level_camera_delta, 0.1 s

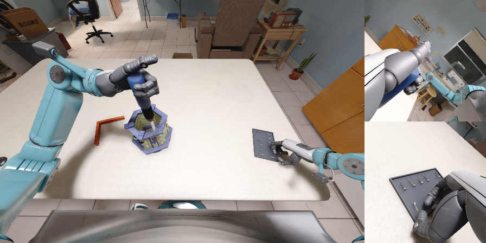R 403 517 177, -15 99 -4, -23 0 97, 4, tips 18 33 107, 18 61 108, 7 44 74. L -69 175 176, 63 0 -78, -78 -4 -63, 0, tips 66 -94 79, 22 -45 80, 5 -42 78. Base. Head 0 55. Camera 526, 0 82 57, 100 0 0

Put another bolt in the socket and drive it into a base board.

R500500500i500500500m500500500 L500505500499500500500t499499500i500500495m500500494
